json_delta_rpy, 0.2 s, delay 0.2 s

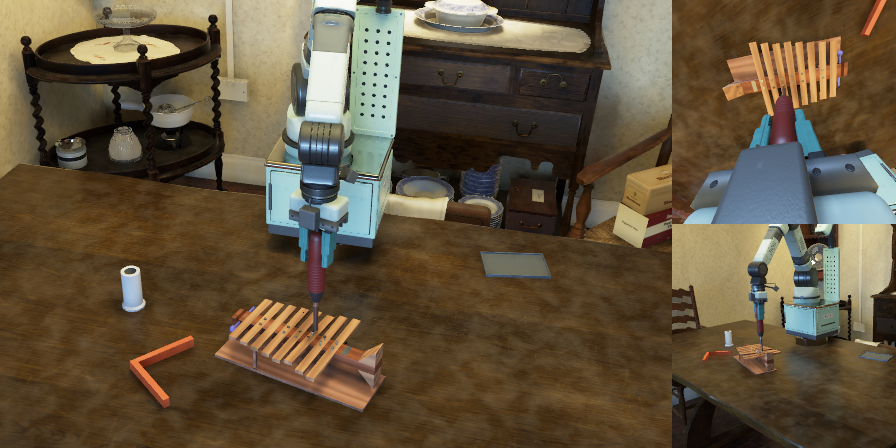R 428 67 234, 3 0 -100, -25 -97 -1, 32. Camera 1684 339 1072, -84 -16 -51, -21 98 4

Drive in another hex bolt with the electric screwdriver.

{"arm": {"position": {"x": 0.9, "y": -1.1, "z": 0.0}, "grip": 0.00}}
